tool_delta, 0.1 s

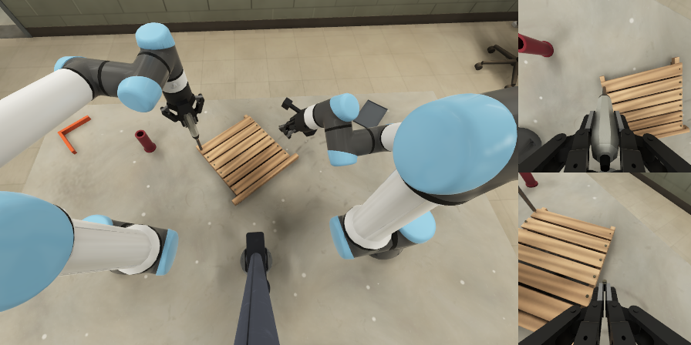R 96 729 554, -50 79 36, 54 -4 84, 2. L -228 630 511, 2 100 0, 90 -1 43, 27. Camera 844, 0 89 45, 100 0 0

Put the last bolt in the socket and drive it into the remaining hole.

R523463526507510495498 L497500500501501500490
